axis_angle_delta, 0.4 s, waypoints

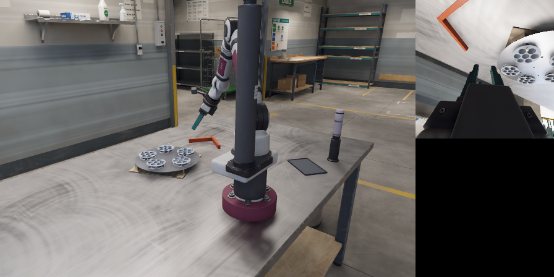R 441 -238 131, 57 2 -82, -34 91 -22, 28. Camera -425 704 510, 61 -72 -33, -77 -64 -1

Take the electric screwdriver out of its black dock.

position: -6.8 -6.8 2.7; rotation: -0.80 0.43 0.41 13.0; gripper: 3.8
